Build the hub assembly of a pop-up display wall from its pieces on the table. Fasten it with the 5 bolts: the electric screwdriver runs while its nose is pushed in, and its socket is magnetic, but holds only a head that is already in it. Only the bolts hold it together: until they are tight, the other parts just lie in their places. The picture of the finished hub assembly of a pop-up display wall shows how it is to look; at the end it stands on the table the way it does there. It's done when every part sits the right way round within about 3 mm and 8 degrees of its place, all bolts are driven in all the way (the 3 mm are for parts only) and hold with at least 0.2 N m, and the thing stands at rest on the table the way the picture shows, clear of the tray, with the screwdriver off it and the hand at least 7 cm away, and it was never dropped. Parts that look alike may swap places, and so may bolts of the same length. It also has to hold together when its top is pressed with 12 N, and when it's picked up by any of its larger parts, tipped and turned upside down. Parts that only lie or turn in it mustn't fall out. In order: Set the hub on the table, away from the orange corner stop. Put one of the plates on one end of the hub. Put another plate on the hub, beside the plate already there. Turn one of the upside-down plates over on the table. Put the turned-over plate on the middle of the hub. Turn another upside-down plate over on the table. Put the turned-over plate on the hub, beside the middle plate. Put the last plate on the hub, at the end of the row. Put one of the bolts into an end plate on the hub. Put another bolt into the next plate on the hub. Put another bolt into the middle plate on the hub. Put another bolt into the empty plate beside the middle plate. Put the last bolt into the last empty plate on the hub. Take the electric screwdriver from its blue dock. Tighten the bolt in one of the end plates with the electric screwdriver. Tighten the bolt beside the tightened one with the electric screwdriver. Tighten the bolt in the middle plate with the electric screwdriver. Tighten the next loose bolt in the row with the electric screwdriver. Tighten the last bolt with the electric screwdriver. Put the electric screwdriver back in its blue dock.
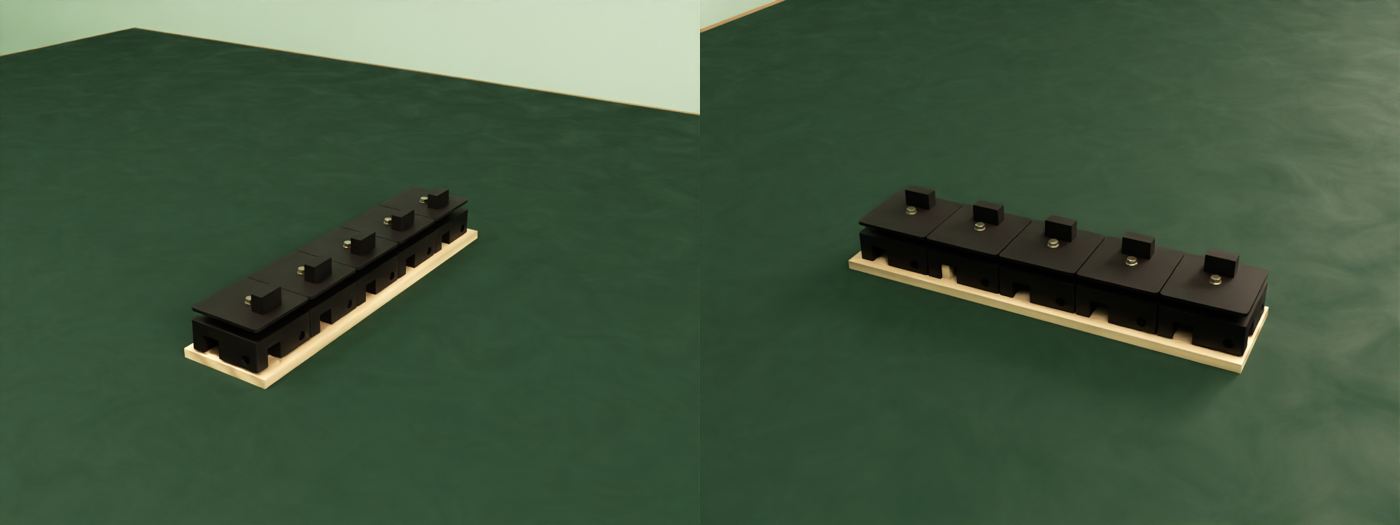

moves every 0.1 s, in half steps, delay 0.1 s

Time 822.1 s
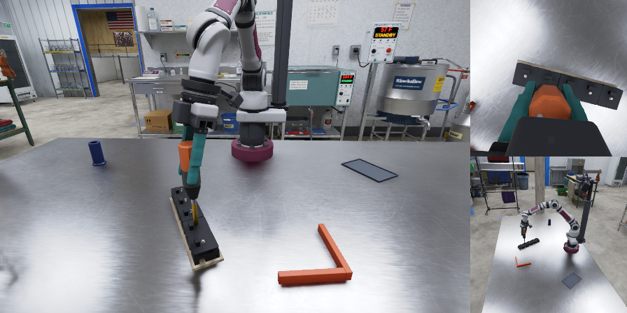C523 R478553347481597488447500585034

hold
hold
hold
hold
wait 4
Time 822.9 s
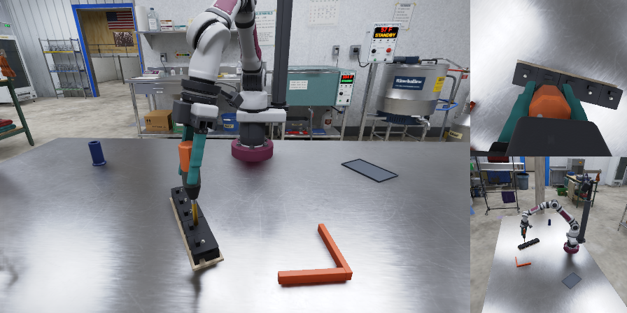C523 R478553347481597488447500585034

hold
hold
hold
hold
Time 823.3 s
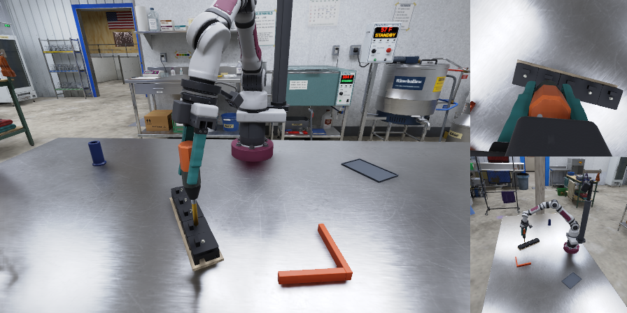C523 R478553347481597488447500585034

hold
hold
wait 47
R502502500
R502504500
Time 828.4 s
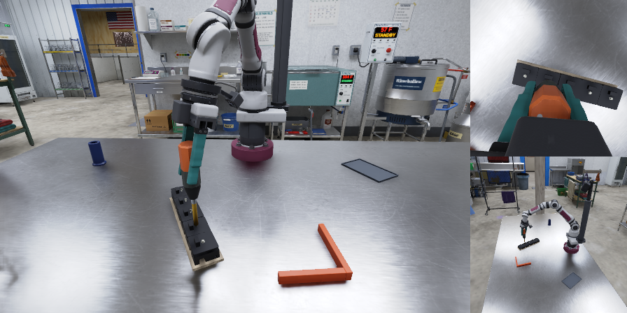C523 R478553347480597488447500585034

R500508500
R500508500
R500508500
hold
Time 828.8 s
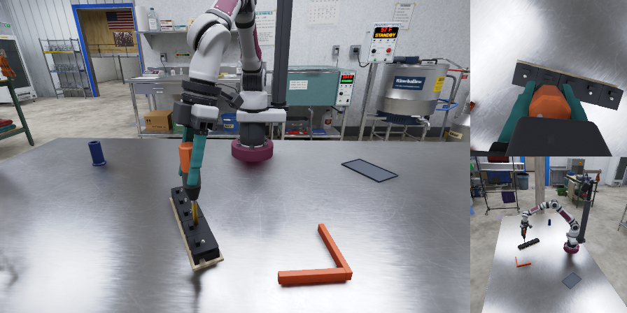C523 R478554347480597488447500585034

hold
R500506502
hold
R500506500
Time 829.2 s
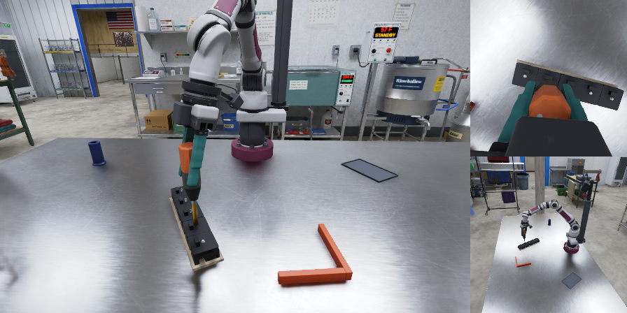C523 R478554347481597488447500585034

hold
hold
hold
R500508500
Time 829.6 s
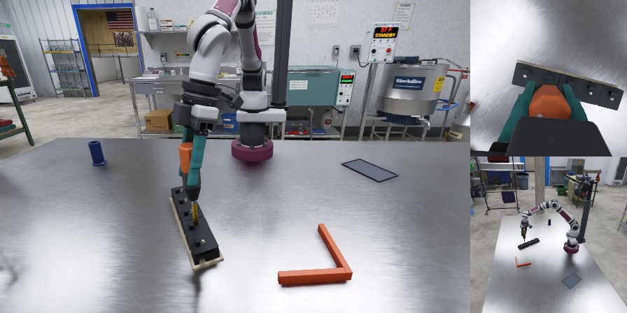C523 R478554347480597488447500585034

hold
hold
R502506500
hold
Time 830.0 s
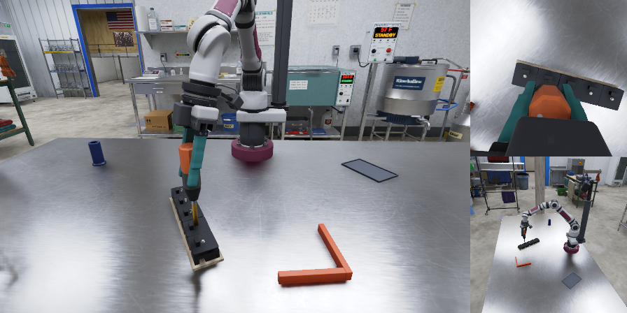C523 R478554347480597488447500585034

hold
hold
hold
R502508500
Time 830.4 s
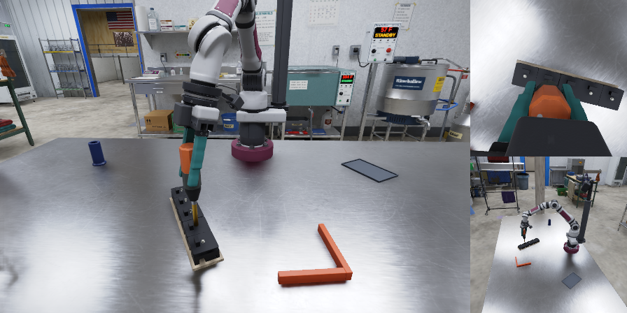C523 R478554347480597488447500585034

hold
hold
R500506500
R500508500
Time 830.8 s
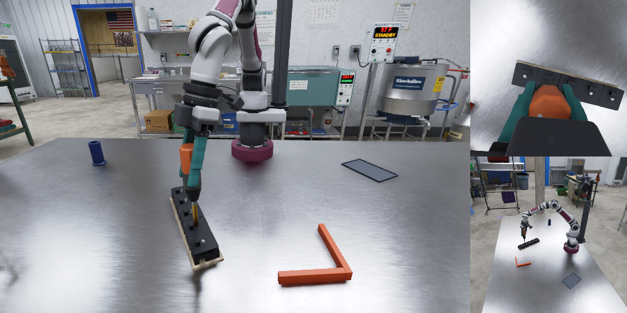C523 R478554347480597488447499585034

hold
hold
hold
R502508502
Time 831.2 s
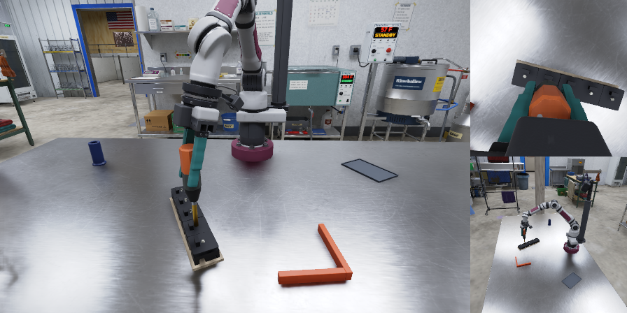C523 R478555347480597488447500585034

hold
hold
R500508500500500498500
hold
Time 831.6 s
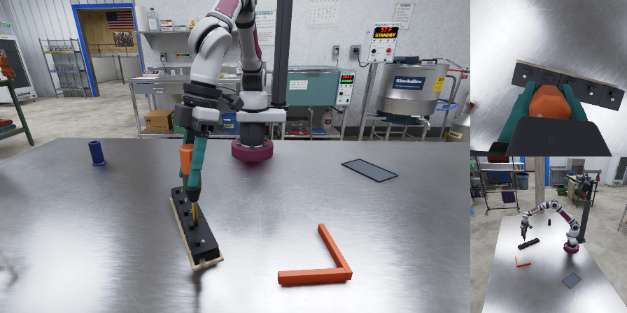C523 R478555347480597488447500585034

hold
hold
hold
hold
